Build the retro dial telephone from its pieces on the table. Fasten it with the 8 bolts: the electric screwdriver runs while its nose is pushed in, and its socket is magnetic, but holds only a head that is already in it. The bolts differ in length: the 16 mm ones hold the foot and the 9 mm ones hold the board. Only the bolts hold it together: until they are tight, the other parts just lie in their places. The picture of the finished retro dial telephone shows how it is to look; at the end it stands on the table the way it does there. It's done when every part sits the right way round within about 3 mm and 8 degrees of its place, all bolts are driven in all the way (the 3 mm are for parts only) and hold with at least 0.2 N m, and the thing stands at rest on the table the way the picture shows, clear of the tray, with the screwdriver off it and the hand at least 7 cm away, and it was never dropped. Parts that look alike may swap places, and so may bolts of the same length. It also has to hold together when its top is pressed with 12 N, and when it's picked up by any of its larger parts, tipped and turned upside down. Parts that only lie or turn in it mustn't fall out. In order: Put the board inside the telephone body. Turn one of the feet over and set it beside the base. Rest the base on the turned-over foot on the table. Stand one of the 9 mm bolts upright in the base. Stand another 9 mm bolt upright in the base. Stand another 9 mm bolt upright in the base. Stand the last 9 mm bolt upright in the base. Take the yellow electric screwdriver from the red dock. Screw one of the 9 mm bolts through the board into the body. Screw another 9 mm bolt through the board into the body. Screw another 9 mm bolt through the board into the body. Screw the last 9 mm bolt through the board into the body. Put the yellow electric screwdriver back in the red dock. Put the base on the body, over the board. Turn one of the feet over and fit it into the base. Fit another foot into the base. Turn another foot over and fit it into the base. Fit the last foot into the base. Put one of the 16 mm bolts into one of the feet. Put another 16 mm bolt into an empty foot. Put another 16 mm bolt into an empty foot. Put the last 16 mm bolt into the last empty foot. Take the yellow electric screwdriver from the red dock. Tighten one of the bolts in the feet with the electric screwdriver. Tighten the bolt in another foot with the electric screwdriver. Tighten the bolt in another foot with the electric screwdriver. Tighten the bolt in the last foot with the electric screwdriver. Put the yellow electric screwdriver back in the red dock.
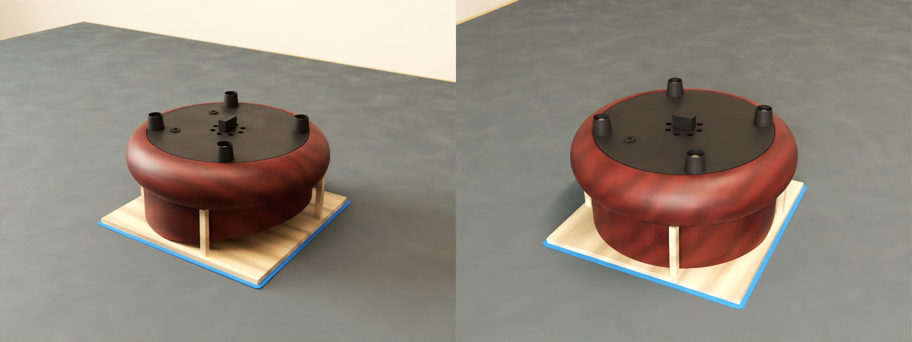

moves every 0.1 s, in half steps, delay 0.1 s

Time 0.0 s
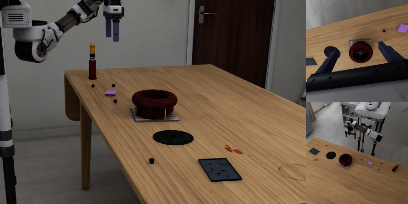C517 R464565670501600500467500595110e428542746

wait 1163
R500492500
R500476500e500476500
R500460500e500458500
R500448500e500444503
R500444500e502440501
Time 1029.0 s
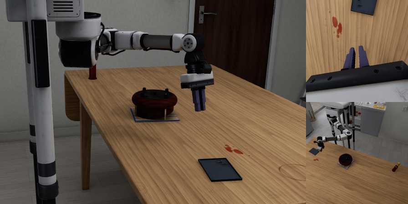C517 R548615596518596477421500439011e461568656

R526526430483468483500
R526534430485468484500
R528536431486468483500
R528538431487468481500
R528542434487468481500
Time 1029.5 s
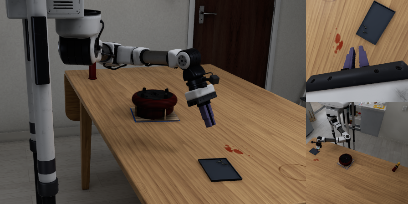C517 R556623577539588473442500418011e465582652

R529544433487470481500
R530544438490470481500
R526542446493472481500
R520542459496478486500
R512542474498486490500
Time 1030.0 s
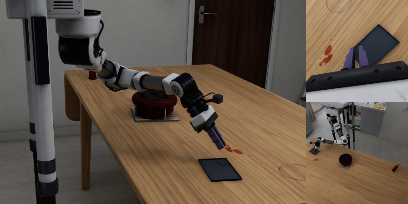C517 R563634561560577478466500406011e470602642

R505536488
R500524497
R499512502
hold
hold
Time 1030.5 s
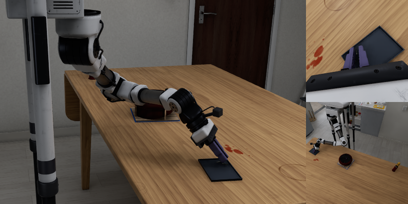C517 R564641559563575480470500405011e469606639

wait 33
R502500501
R500504503
R502506504
R500508506
R500508503
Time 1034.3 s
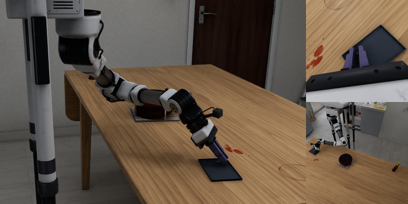C517 R564642560563575480470500405011e468606639

R500508503
R500508500
R500508500
hold
hold
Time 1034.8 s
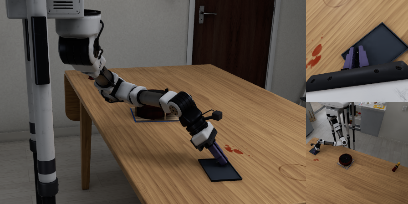C517 R564644560563575480470500405011e468607639

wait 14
R500502500500498500495
hold
hold
hold
hold
R502500501500500500497
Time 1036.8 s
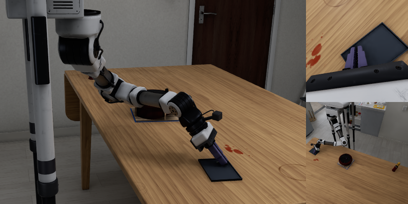C517 R564644560563575481471500404006e468607639

R502500501500500500505
hold
hold
hold
hold
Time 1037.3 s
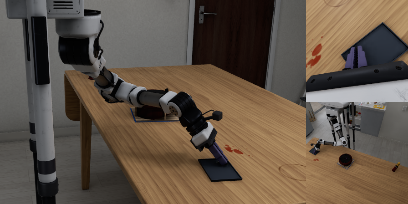C517 R564644560563575481471500404006e468607639

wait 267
R500494500
R499482502
R488476514500502506500
R477474533504504514500
R464478556509506521500
R454480574509508526500
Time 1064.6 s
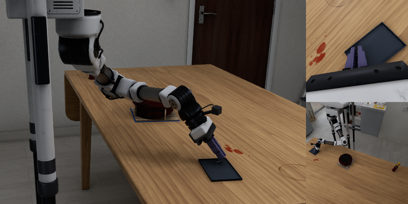C517 R561639565558580481469500405006e466599644

R447482586511508530500
R446480590512508532500
R443480594514510533500
R442480598514510536500
R442482598515510534500e470432522
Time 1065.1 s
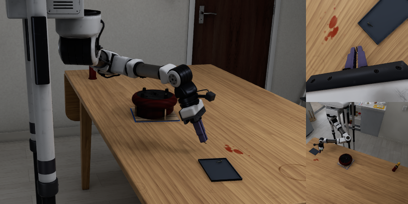C517 R547634588532594487461500408006e457578654

R442482595515510534500
R442482595517508533500
R443478596517508533500
R442480598517508533500
R443480596517510533500e482448503
